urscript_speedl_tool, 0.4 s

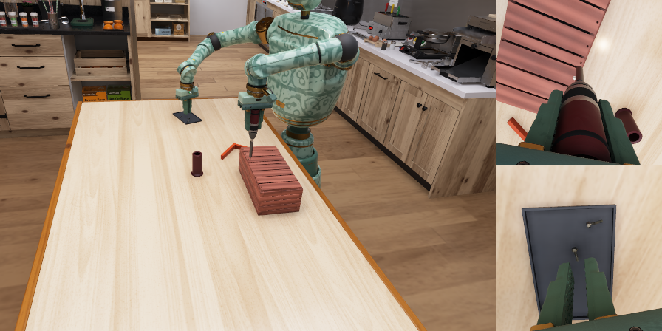R -256 769 1814, 1 100 -1, -68 -1 -73, 13. L 58 558 1223, 0 100 0, -93 0 -38, 33. Base. Camera 1575, 4 51 86, 100 -7 0

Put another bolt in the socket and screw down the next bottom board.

speedl(in_tool([-0.013, -0.005, 0.031, 0.00, 0.00, -0.01]), a=5) # right
rq_move(231) # right
speedl(in_tool([0.001, 0.000, 0.002, 0.00, 0.01, 0.00]), a=5) # left
rq_move(255) # left
set_base([0.000, 0.000, 0.000])
